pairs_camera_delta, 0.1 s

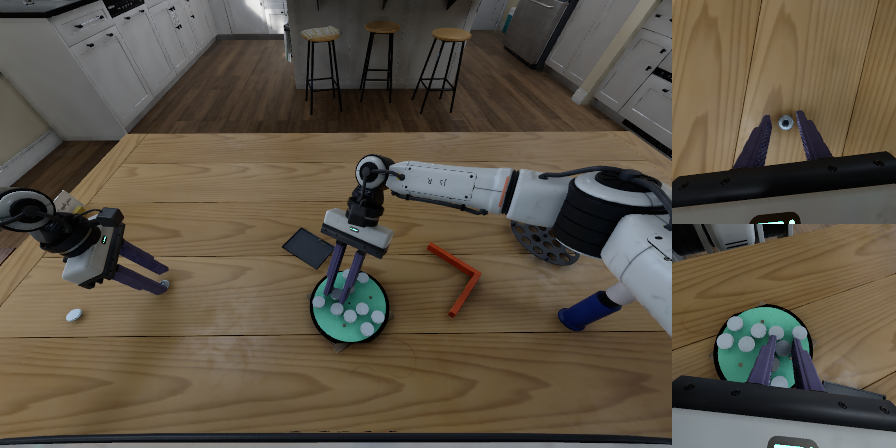R 1 144 539, -28 91 31, -87 -37 31, 26. L -394 122 572, 24 56 80, 34 72 -61, 42. Base. Head 0 50. Camera 546, 0 -64 -77

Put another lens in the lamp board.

R: position x=-1 y=+2 z=+1 grip=-3 | base forward=+0 left=+0 turn_left=+0.0
